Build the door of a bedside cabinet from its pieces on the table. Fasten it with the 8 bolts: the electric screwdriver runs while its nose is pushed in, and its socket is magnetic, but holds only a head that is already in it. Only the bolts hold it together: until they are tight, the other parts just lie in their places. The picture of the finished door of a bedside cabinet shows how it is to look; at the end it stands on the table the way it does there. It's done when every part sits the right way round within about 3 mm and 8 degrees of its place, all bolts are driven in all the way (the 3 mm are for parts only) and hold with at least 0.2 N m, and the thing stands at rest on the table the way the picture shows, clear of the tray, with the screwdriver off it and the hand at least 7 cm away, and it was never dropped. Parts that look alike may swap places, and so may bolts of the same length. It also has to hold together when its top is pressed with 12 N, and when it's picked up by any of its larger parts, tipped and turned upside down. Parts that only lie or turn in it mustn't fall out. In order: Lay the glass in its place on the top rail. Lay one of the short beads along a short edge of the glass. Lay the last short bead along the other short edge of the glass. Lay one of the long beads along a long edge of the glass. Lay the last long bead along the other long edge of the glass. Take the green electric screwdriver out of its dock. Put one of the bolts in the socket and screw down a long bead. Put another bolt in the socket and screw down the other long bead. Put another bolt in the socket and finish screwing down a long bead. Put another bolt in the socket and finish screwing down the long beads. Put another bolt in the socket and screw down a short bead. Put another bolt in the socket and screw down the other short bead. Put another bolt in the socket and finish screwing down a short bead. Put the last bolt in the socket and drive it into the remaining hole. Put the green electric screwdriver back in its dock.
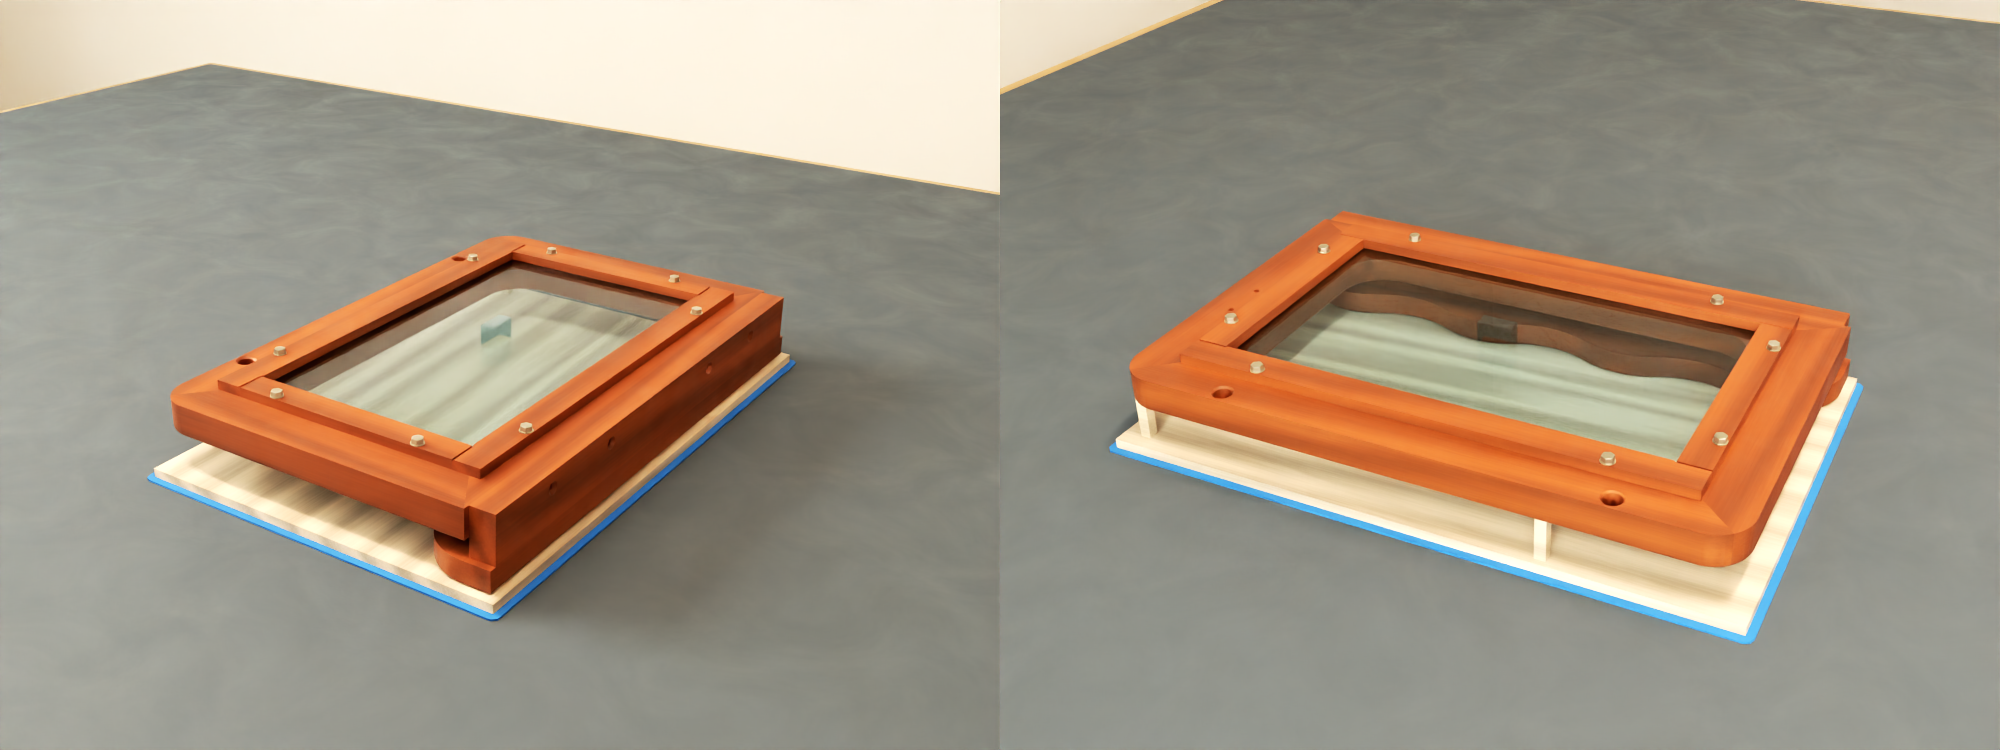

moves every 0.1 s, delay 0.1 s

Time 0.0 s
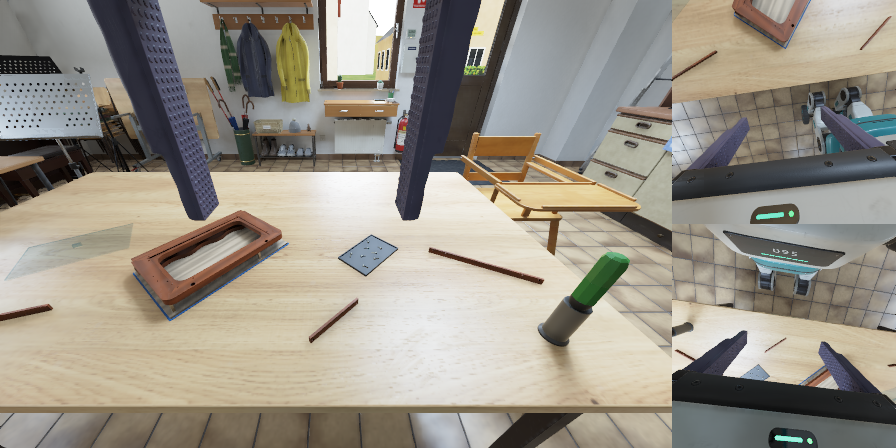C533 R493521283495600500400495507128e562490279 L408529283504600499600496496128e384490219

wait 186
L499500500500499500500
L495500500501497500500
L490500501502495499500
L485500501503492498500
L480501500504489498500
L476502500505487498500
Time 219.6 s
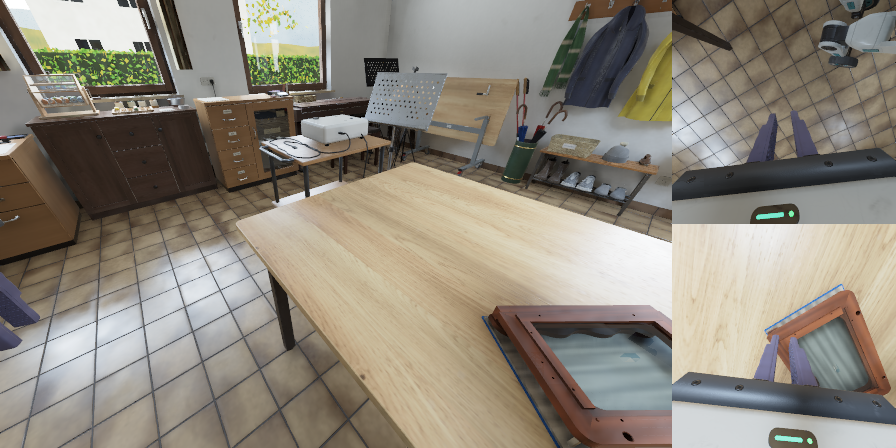C533 R651583314497600495433495426019e634530247 L393575296500600497530497405025e364540233

R485500518501497500500 L489499486 B450497569
R492500511501498500500 L494500491500498500500 B451497568
R498500504 L499500498 B454497563
R505500495500501500500 L504500504499501500500 B461497554
R512501487500503500500 L509500511499503500500 B469498542
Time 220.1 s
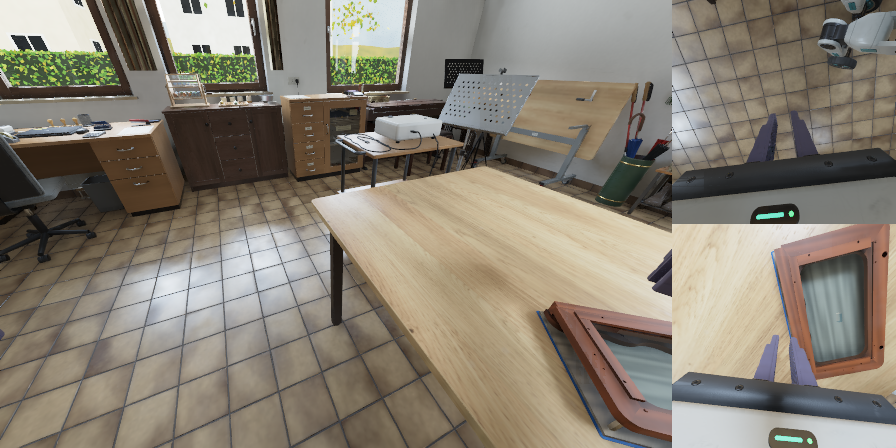C533 R648582319498600496435495424019e633529251 L390575293500600497532497405025e364540229

R518502480500504500500 L513500517499504500500 B479499529
R521501473500505500500 L516500520500505501500 B490500514
R523501469500506501500 L519500523500506501500 B495500498
R524501466500506501500 L522501524500507500500 B489501481
R524500461500507500500 L523500523500507500500 B476501466
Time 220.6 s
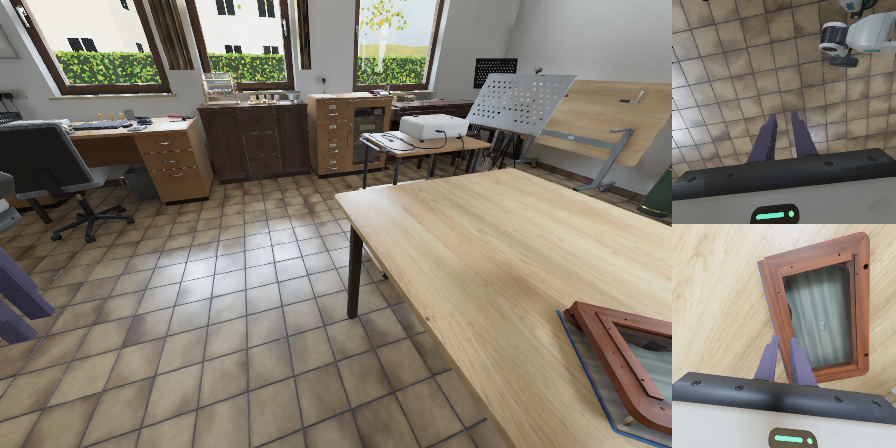C534 R659583302497600496428495431019e637534236 L400575303500600496522496403025e366539242

R523499459500507500500 L523499521500507500500 B464501454
R521500463500506500500 L523499519501506500500e510494525 B456502443
R517500470500505500500 L520499517501505500500 B451503436
R512499476500504500500 L515499513501504500500 B449503432
R508499484499503500500 L510500508501503500500 B449503433
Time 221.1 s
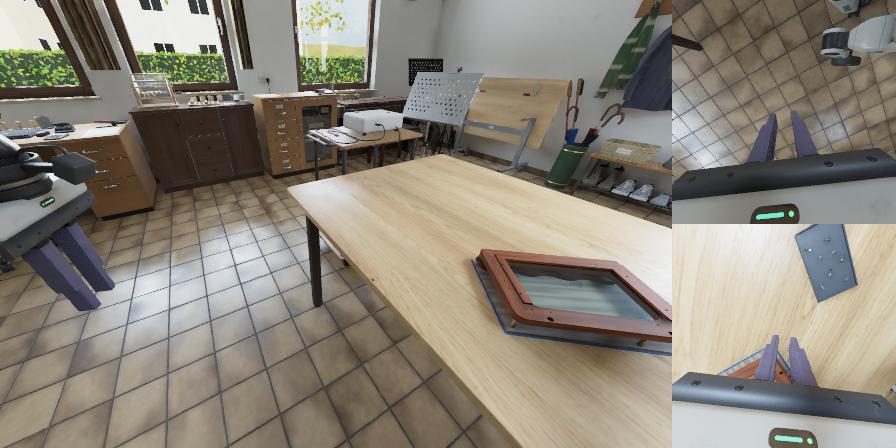C533 R669582285496600498421496439019e639542225 L411575314499600496511496401025e371536257

B453503437
R497499504500499499500 L496500498500499500500 B459503445
R492500514500498499500 L490501494500497500500 B467502455
R488500523499496500500 L485501489500496499500 B477501469
R484500530499495500500 L481501485500495499500 B489500485
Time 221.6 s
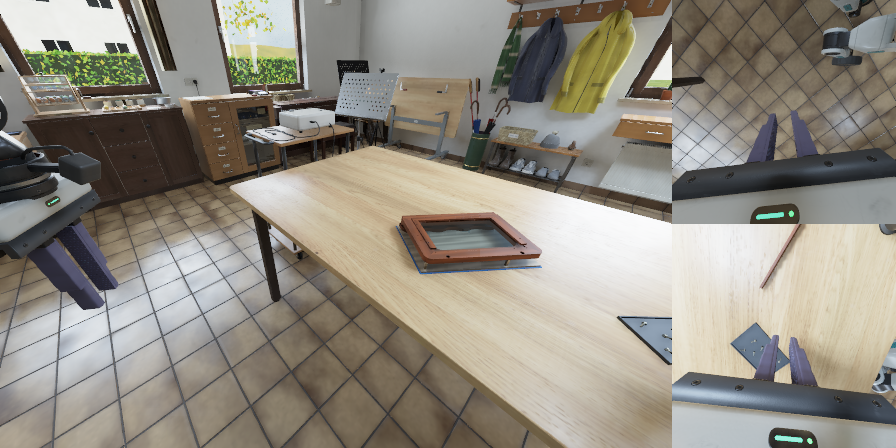C533 R667582289496600497422495437019e639541228 L409574312499600496514496401025e370537254

R481500533499495499500 L480501483500495500500 B501500492
R486500524500496500500e497487515 L486501487500496500500 B513500486
R498501504500499500500 L498500499500499500500 B523499471
R510501484500503500500 L510500511499503500500 B532498457
R516502473500505501500 L517500517499505501500 B540498446
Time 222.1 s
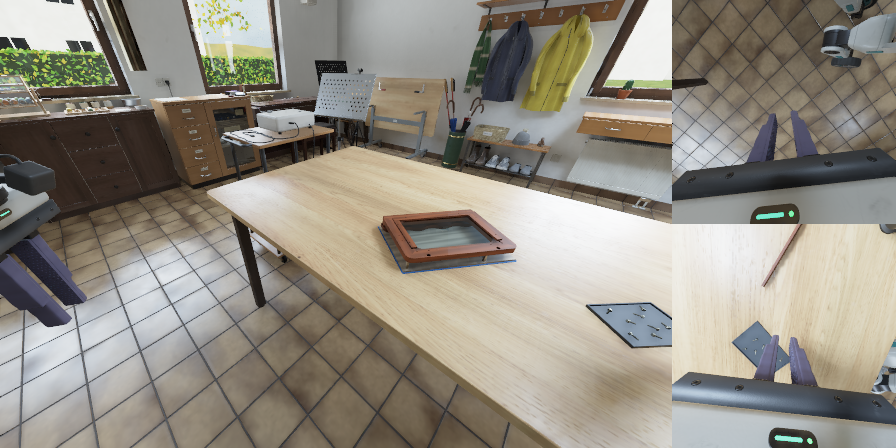C533 R663583294497600496424496435019e638538231 L405575309500600497517497402025e368538249

R514501472500505501500 L516500517500505501500 B546498438
R510500475500504500500 L513501514500504500500 B550497432
R508500481500503500500 L511500510500504500500 B552496429
R506501488500502500500 L508500507 B551496431
R502501497 L502500502 B548497435
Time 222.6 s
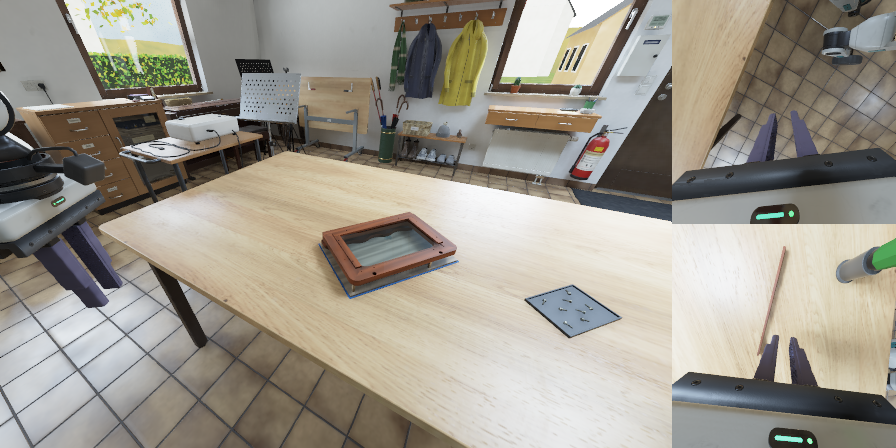C533 R668583282496600498420496440019e639544222 L412575315499600496510496401025e372537257

R497500505499499500500 L497500497500499500500 B542498442
R494500512499498500500 L493499493500498500500 B535498452
R492500519500497500500 L489499488501496500500 B526499465
R488499526500495500500 L485499484501495500500 B516500479
R484498530500494499500 L481500481500495499500 B506500492
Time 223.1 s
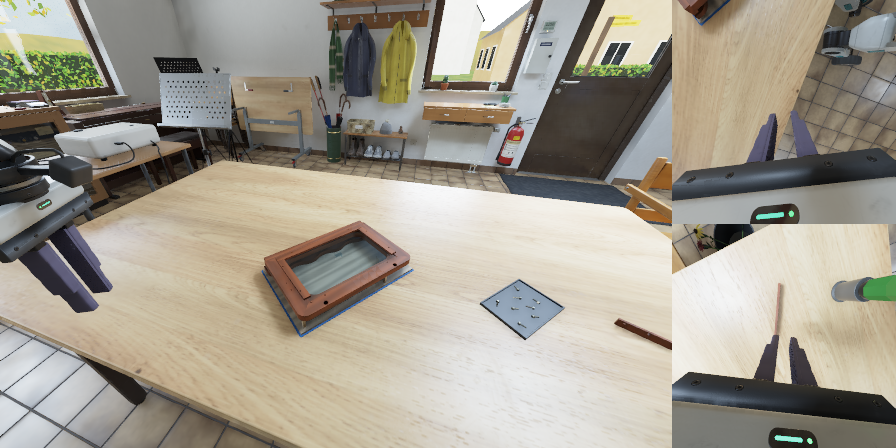C534 R665583291496600497423495436019e638539228 L407575311499600496515496401025e369538252

R483499530500495499500 L482500481500495499500
R487500523500496500500 L487500485500496500500
R493500514 L492500492500497501500
R497500506501499500500 L496500497
R499500502 L499499499500500500500
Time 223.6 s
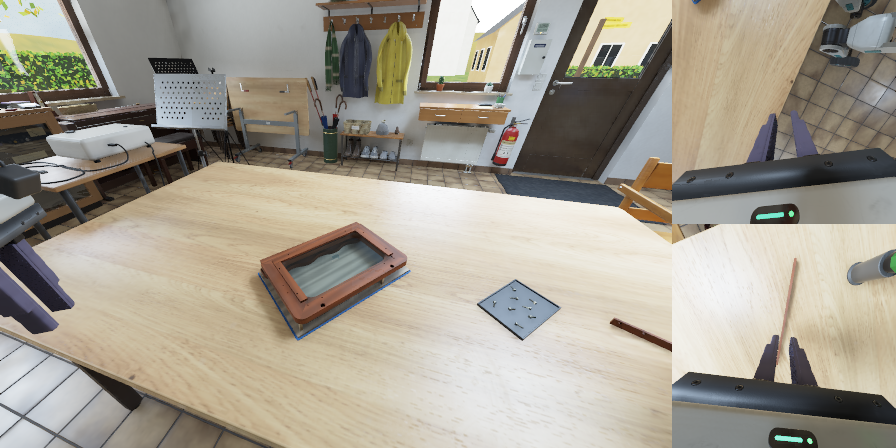C533 R659583301497600496427495432019e637535236 L400575304499600496522496402025e366539244

L500500499
hold
L500500500
hold
L500500500
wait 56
R501502499
R504506496
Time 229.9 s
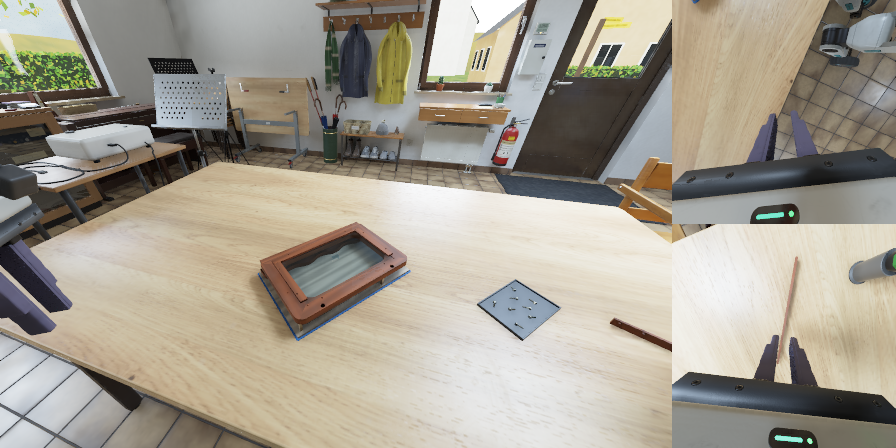C533 R659583302497600497427496431019e637535236 L400575304500600496521496402025e366539244

R507514493500501500500
R511523489500502500500
R512529488
R510532490500501500500
R506528493500501500500
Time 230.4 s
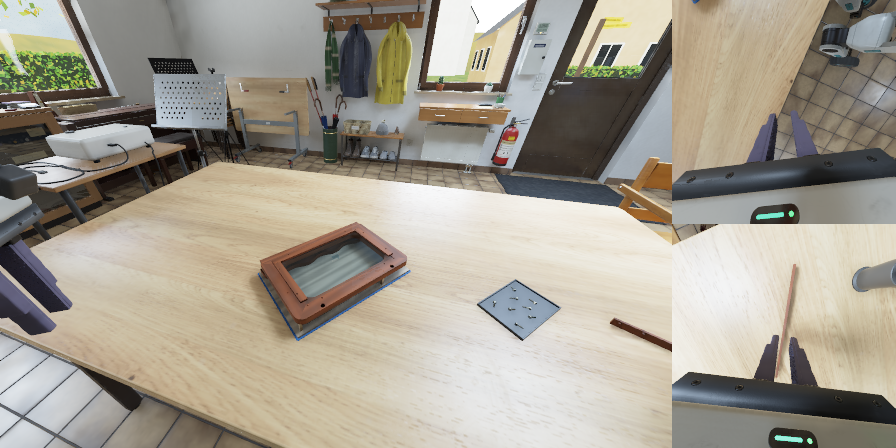C533 R664594297497600497426495433019e638540231 L400575304500600496521496402025e366539244

R503519497
R501510499
R500504500
hold
hold
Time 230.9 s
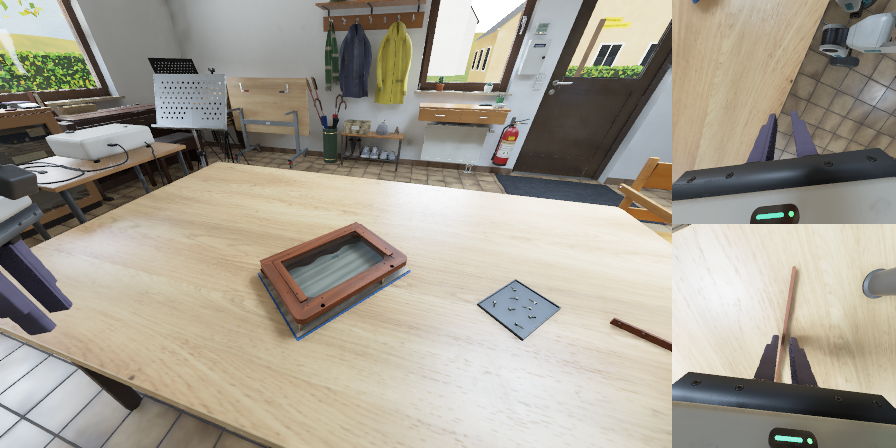C533 R665602295497600497425495433019e639541230 L400575304500600496521496402025e366539244

hold
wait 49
R500502500
R499504500
R499505500
R500505500
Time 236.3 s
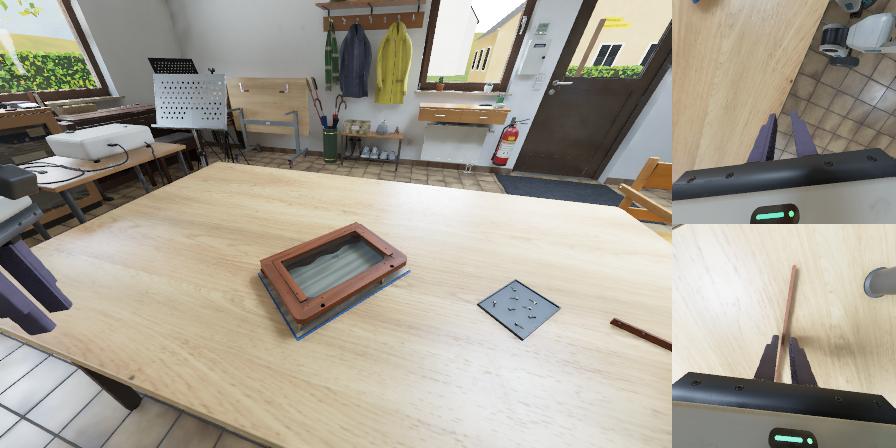C533 R665603295497600496425495434019e639541230 L400575304500600496521496402025e366539244

R500506501
R500506501
R500505500
R500505500
R500505500
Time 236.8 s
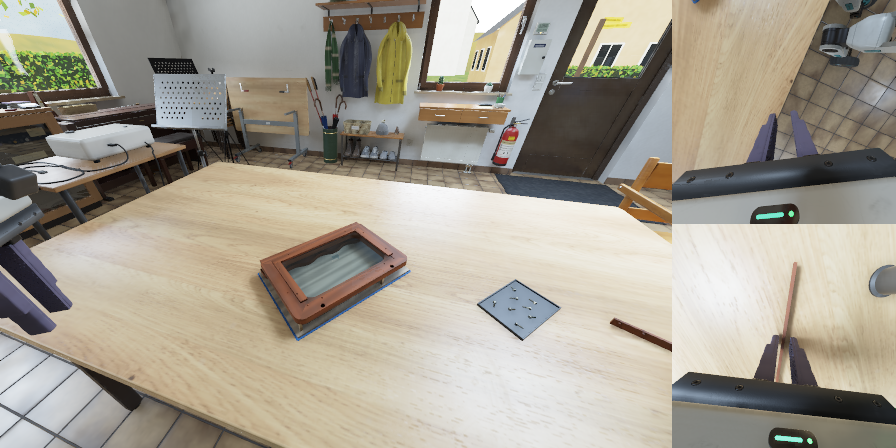C533 R665606296497600496425495433019e639541230 L400575304500600496521496402025e366539244

R500505499
R499504498
R498502498
R497499498
R497497498
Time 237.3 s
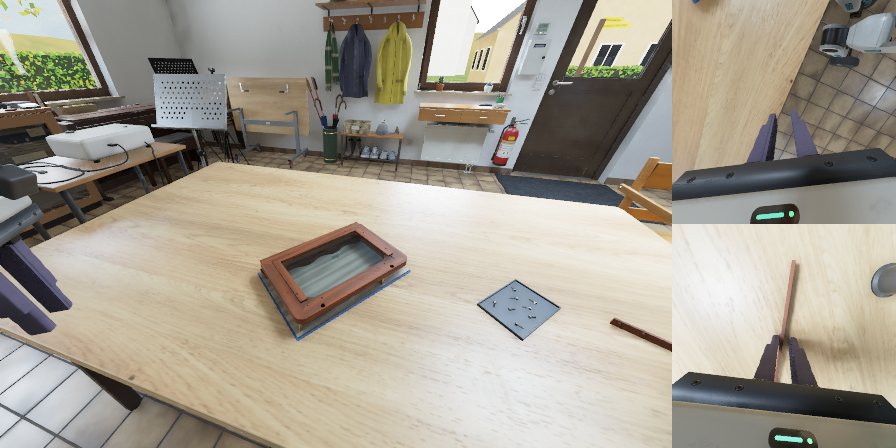C533 R664608295497600497425495433019e639542228 L400575304500600496521496402025e366539244

R497497497
R497497497
R497497497
R497499497500500500515
hold
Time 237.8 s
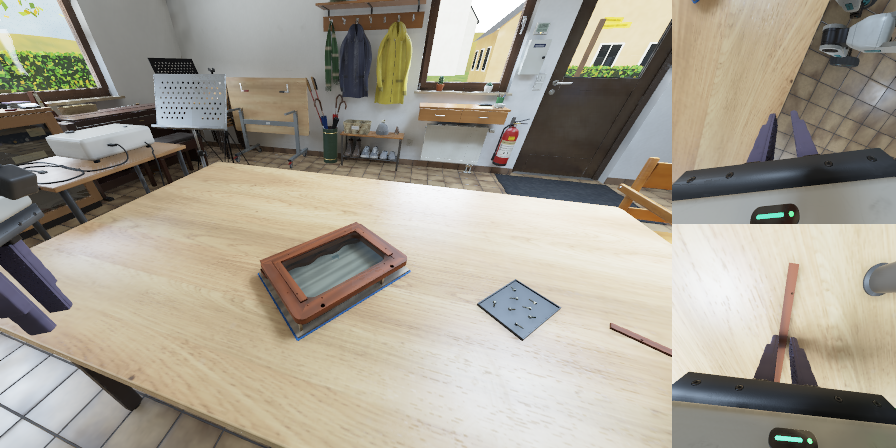C533 R663606293497600497425496433019e639543226 L400575304500600496521496402025e366539244

hold
R501501500
R502501501
R502502502
R501503502
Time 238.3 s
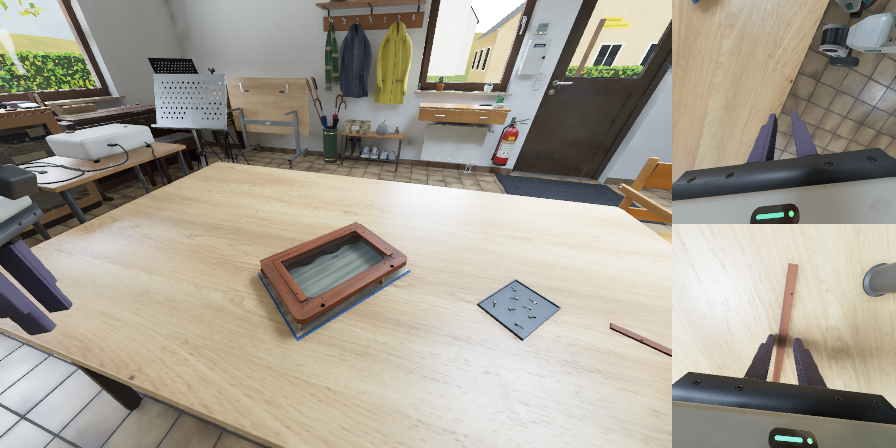C533 R663607293497600497425495434034e639543227 L400575304500600496521496402025e366539244

R501503501
R500503501
R500504500
R500504500
R500503499
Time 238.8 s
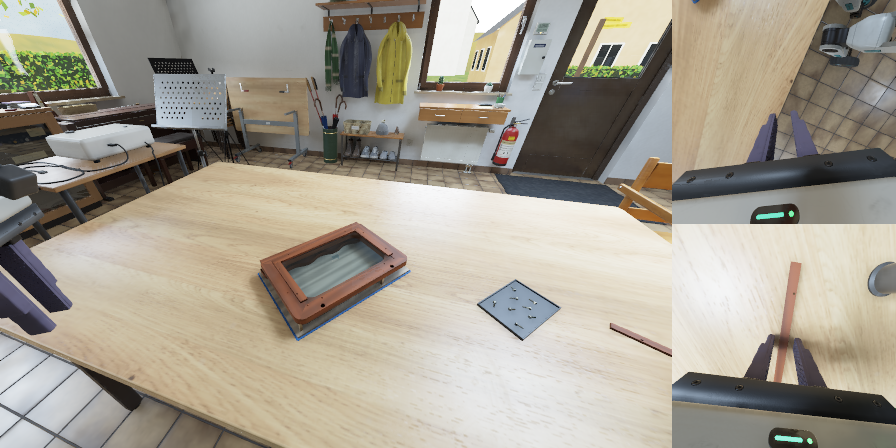C533 R663609294497600497425495433034e639543227 L400575304500600496521496402025e366539244

R500502500
R500503500
R500503500
R500500500
hold
hold
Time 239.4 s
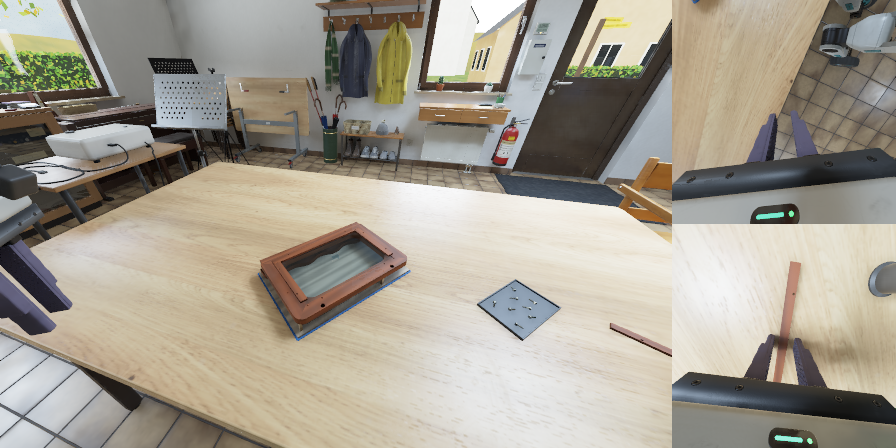C533 R663609294497600496425495434034e639543227 L400575304500600496521496402025e366539244

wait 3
R500500501500500500477
hold
R500500500
hold
hold
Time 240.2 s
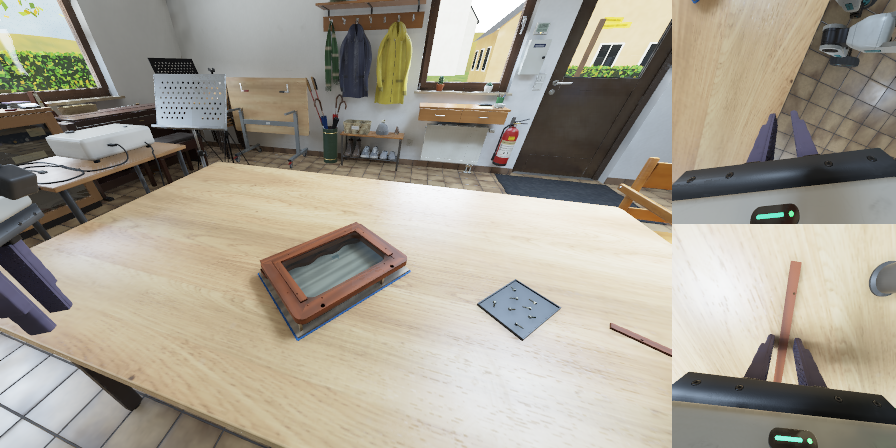C533 R663609294497600497425496434015e639543227 L400575304500600496521496402025e366539244

hold
hold
R500500500500500500496
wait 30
R500498500
R500491500
R500482500
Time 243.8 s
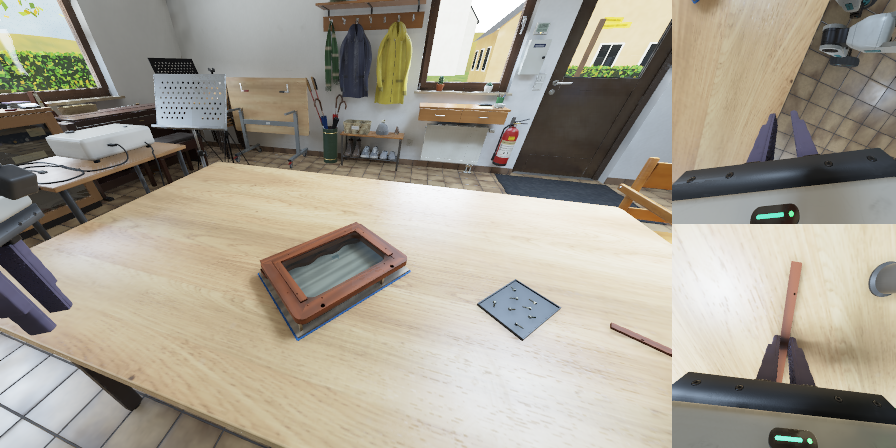C533 R663608294497600497425496434015e639543227 L400575304500600496521496402025e366539244

R500474500
R498470500
R491471502499498500500
R483475505499495500500
R470483510500492500500
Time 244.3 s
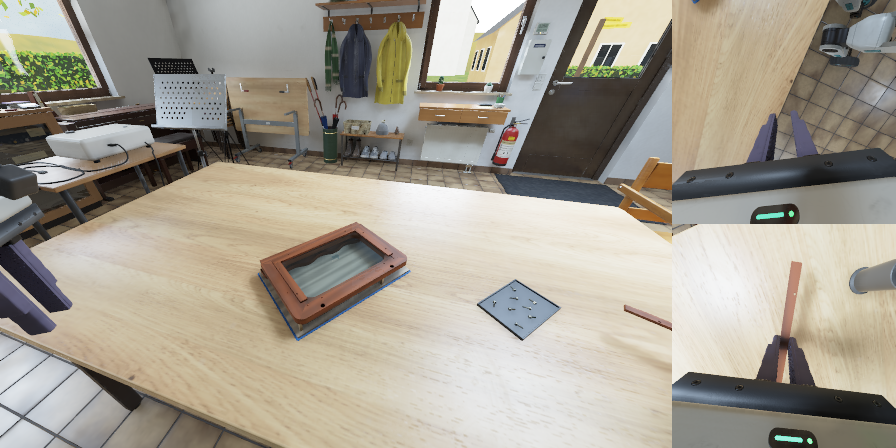C533 R660593295497600497428496431015e639541228 L400575304500600496521496402025e366539244

R458491513500489501500
R452494515500487501500
R450494516500487501500
R450495516500487501500
R450496516500487501500
